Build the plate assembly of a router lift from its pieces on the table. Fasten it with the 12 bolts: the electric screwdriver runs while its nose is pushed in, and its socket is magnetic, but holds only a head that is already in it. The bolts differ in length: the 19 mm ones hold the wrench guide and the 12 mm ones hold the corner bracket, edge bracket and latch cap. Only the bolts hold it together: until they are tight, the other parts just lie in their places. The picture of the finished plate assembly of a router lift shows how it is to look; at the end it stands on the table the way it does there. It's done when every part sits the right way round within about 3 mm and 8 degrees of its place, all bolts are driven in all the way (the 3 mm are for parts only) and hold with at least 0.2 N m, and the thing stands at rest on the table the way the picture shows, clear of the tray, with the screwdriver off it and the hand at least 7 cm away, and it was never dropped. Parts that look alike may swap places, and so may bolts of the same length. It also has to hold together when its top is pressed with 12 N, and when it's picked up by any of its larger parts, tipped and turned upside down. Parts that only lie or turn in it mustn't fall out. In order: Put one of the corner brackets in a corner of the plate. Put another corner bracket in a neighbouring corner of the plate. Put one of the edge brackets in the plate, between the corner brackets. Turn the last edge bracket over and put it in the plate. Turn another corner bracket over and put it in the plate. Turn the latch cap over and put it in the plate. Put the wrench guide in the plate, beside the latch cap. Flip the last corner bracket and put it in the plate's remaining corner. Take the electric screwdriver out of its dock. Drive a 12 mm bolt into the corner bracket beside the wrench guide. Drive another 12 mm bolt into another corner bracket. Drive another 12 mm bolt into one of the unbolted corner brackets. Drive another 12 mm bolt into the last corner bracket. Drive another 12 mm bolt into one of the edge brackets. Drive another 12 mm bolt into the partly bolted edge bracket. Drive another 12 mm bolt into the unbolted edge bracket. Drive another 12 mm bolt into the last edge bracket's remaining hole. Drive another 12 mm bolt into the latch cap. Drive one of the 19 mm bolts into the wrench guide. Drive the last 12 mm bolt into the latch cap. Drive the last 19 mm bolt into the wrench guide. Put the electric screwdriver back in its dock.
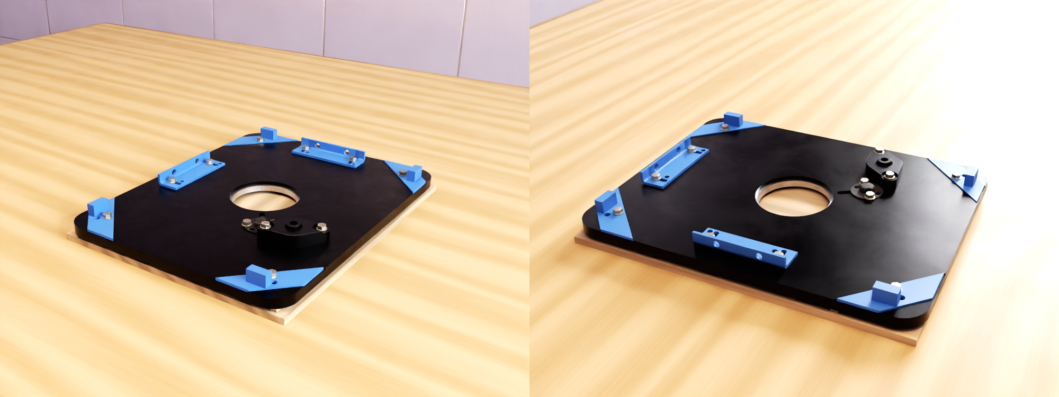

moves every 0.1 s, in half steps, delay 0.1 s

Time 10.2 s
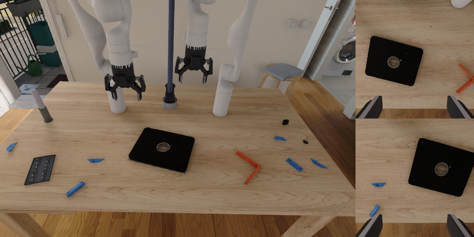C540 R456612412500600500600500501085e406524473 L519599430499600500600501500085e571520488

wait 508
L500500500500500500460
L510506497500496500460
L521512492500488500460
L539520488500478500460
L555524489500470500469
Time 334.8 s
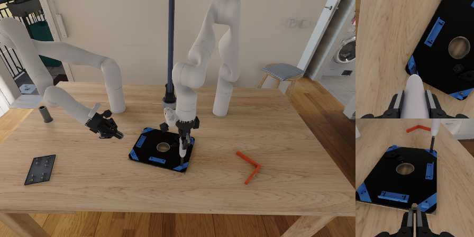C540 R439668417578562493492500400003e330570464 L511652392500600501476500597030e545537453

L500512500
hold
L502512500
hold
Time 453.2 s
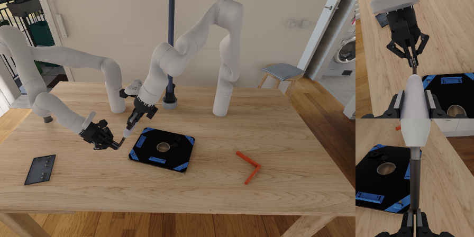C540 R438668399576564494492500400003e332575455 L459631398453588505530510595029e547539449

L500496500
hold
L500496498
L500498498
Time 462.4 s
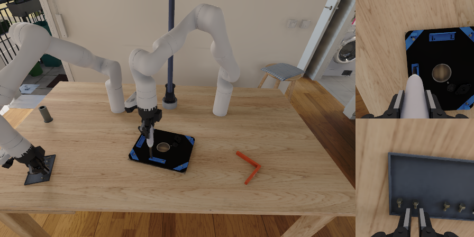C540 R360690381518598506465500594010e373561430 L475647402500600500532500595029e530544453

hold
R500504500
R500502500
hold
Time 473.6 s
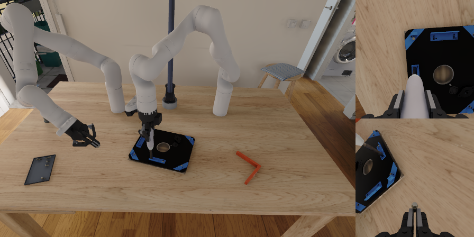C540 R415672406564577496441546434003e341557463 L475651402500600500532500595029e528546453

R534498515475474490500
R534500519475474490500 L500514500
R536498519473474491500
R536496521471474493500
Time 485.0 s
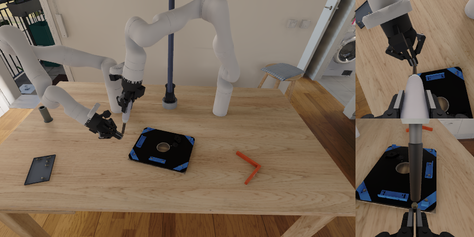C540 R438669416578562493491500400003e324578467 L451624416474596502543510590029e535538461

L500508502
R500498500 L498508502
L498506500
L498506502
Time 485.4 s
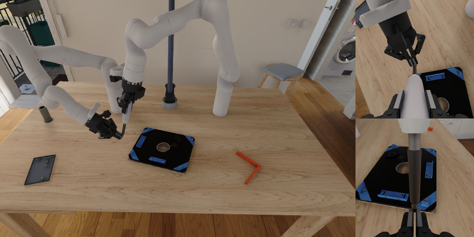C540 R438669417578562493491500400003e324578467 L451626416474596502543510590029e535538461

L500504500
L500504500
hold
L500502500
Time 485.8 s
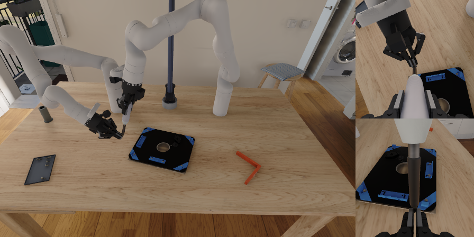C540 R438669416578562493491500400003e324578467 L451627416474596502543510590029e534538461

L500502500
L498502500
L498500500
L498502500
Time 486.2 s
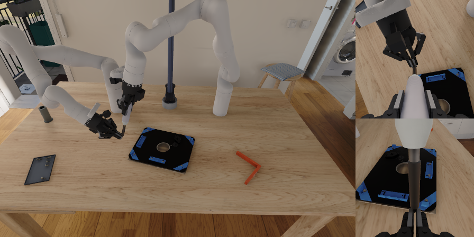C540 R438669416578562493491500400003e325578467 L451628416474596502543510590029e534538461

hold
L500502500
L500502500
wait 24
R500500500500500498514
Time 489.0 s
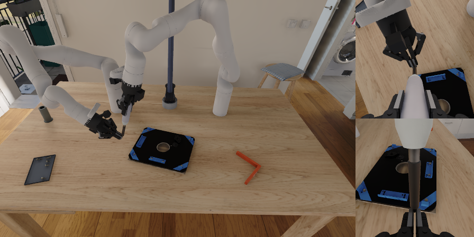C540 R438669416578562493491500400003e325578467 L451628416474596502543510590029e534538460

R500500500500500498507
hold
hold
R496498500 L500492498500500500500
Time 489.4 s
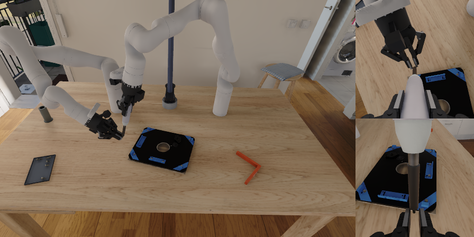C540 R438669416579561493491500400013e324578467 L451629417474597502543510590029e534538460

R484490502 L506478497
R470480501 L510474501500500496500
R452472499506506503500 L515496513498500484500
R443472497517512504500 L516530525497500472500
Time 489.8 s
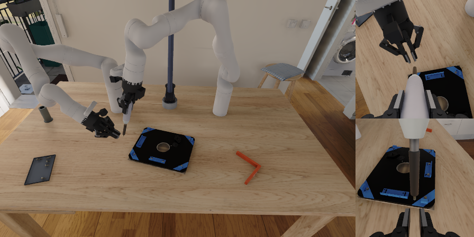C540 R433666417579561493491500400013e323577471 L452626416476597502543509590029e534538461

R447486493523518506500 L521560530497500466500
R459502490529522505500 L525566526497500470500
R467508489531522507500 L516562519498500480500
R469508487529524507500 L507556507499500490500
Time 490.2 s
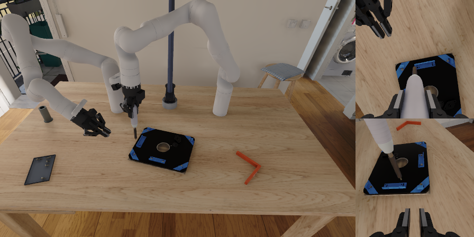C540 R422664415574567494475520405013e327567476 L456639422498600500544501590029e523543463

R468506485529524509500 L502538502e484510502
R469506487529524509500 L500526502
R469504487527526507500 L498514504
R467506491527526507497 L500508502
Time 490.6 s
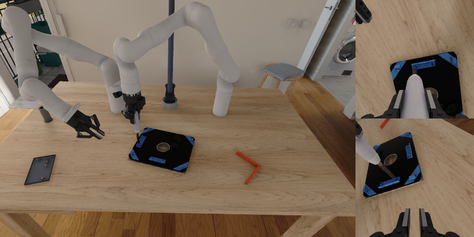C540 R416665413570571495459534415013e332561474 L456646423500600500544500590029e521545463

R467506489527526509500 L500504500
R465508489527526509500
R463506488525528510500 L500500500
R465506487525528510500
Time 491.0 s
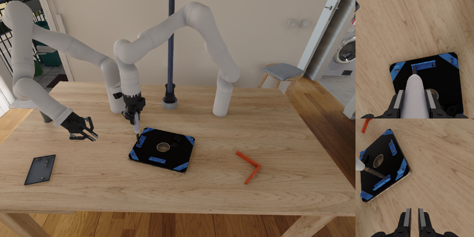C540 R409667410565576496442546433010e338555472 L456647423500600500544500590029e521545463

R466508485525528510500
R466510485525528508500
R466508485523528510500
R466508483521530510500
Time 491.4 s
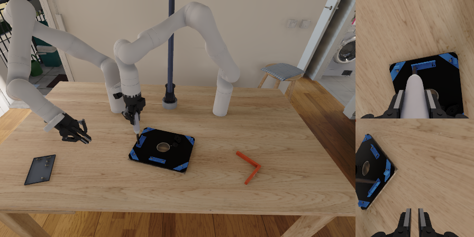C540 R402668407560580497427553456010e344551468 L456647423500600500544500590029e521545463

R471506487521530510500
R469508489523530510500
R469506489521530510500
R467508487521530510500
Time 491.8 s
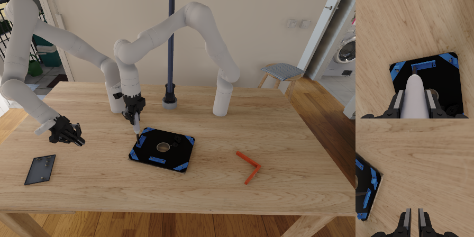C540 R395670405553585499417552482010e350548464 L456647423500600500544500590029e521545463

R467508487521530510500
R467508487519532510500
R467508489519532512500
R469508489519532512500
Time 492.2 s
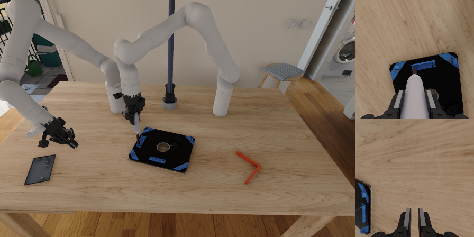C540 R387672402546589500412546513010e356546459 L456647423500600500544500590029e521545463

R469506489517532510500
R465508489517532510500
R465508489517532510500
R465508491517534510500
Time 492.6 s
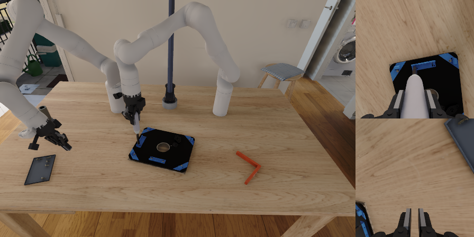C540 R381673400541591501415538536010e359546456 L456647423500600500544500590029e521545463

R465508489515534513500
R467508487515532513500
R464508483513534513500
R463510488513534511500
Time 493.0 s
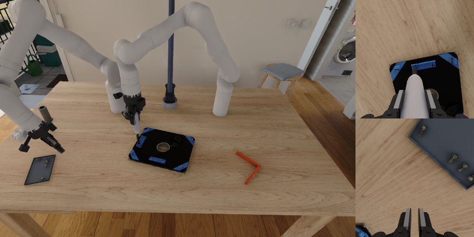C540 R373674398534594502424526560010e364546452 L456647423500600500544500590029e521545463

R466506485513534511500
R467504487513534513500
R467504489511534513500
R467508493511534511500
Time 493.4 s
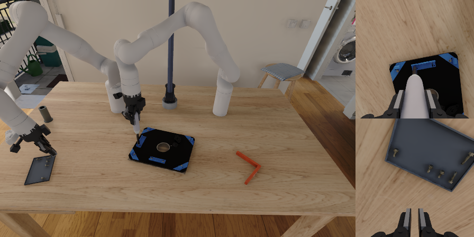C540 R366676395527596504440514579010e367547448 L456647423500600500544500590029e521545463

R469508489511536511500
R473510489511534511500
R475526490509528511500
R477542494507522509500
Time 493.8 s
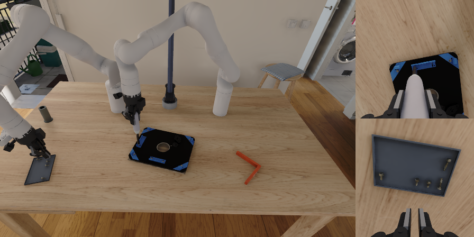C540 R359679393520598506463502593010e371550442 L456647423500600500544500590029e521545463

R488550497503512506500
R494542497
R500532500
R500524500500500500500
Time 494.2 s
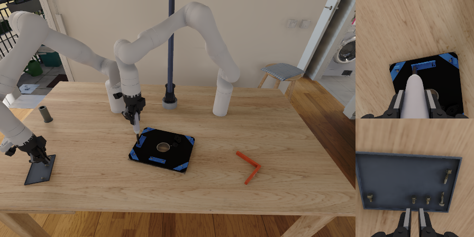C540 R357687392518598506468500595010e370554438 L456647423500600500544500590029e521545463

R498516500
R498512498
R500510500
R502508500
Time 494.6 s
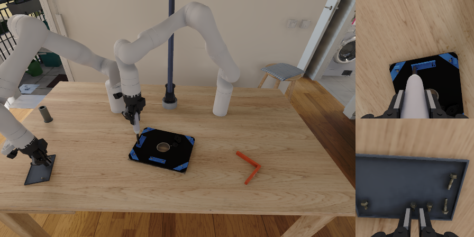C540 R357691392518598506469500595010e369556436 L456647423500600500544500590029e521545463

hold
R502502500
hold
hold
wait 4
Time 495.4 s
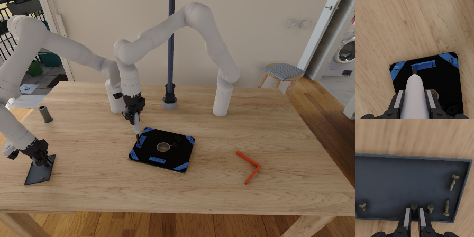C540 R357691392518598506468500595010e369556436 L456647423500600500544500590029e521545463

hold
hold
hold
hold
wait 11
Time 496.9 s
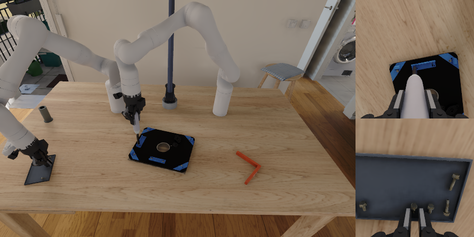C540 R357691392518598506468500595010e369556436 L456647423500600500544500590029e521545463

hold
hold
hold
hold
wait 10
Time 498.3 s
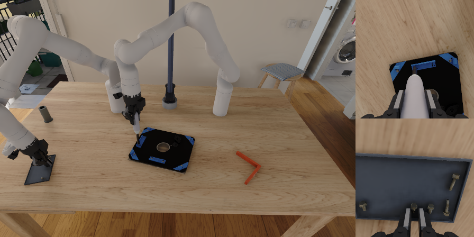C540 R357691392518598506468500595010e369556436 L456647423500600500544500590029e521545463

hold
hold
hold
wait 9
R500500500500500500490
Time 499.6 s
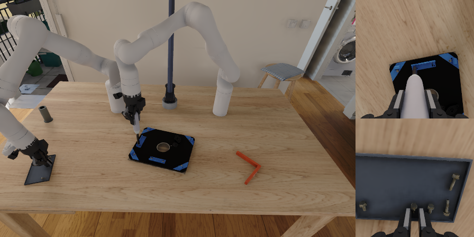C540 R357691392518598506468500595010e369556436 L456647423500600500544500590029e521545463

hold
hold
L500500502
hold
L500502500
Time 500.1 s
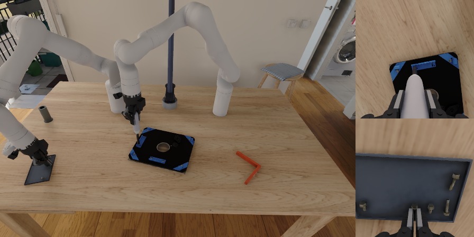C540 R357691392518598506468500595002e369556436 L456647423500600500544500590029e521545463

hold
L500502500
L500502500
L500502500
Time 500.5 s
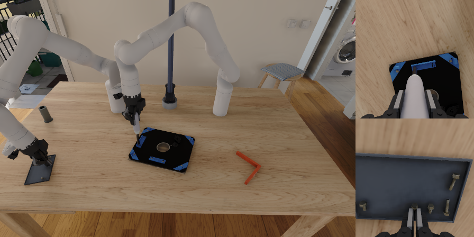C540 R357691392518598506468500595002e369556436 L456648423500600500544500590029e521545463

L500504500
hold
hold
hold
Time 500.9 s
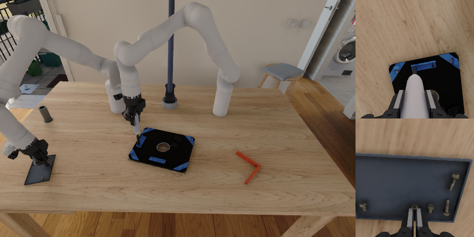C540 R357691392518598506468500595002e369556436 L456649423500600500544500590029e520545463

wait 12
R500492500 L500500500
R502476500 L500504500
R504454500498496498500 L500506498
R510438503496488496500 L500506498
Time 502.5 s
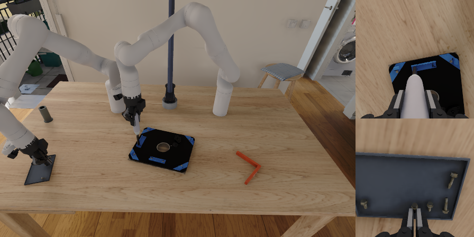C540 R357689392518598506469500595002e370555437 L456649423500600500544500590029e520545463

R517442508495478492500e496468539 L500506500
R525466512493470491500 L500508500
R529488513491466487500 L500510500
R533494509489464487500
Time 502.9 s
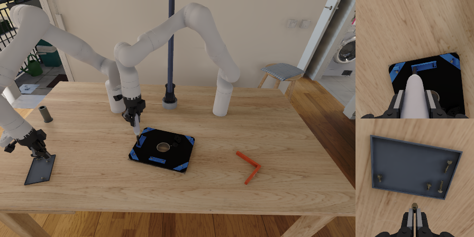C540 R361679394521598505455505589002e370549443 L456649423500600500544500590029e520546462

R533492509489466487500 L500510500
R535496511489466487500
R531496511487466489500 L500510502
R531496511487466489500 L500510500
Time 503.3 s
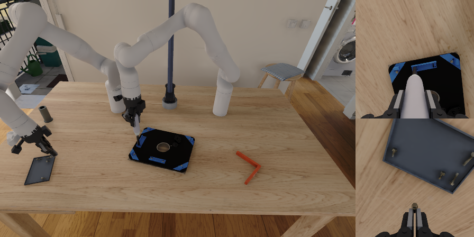C540 R368678396529596503435517574002e366548448 L456650423500600500544500590029e520546462

R531494511487466489500 L500512500
R527496511487466487500
R529496509485466487500
R529496511485466487500
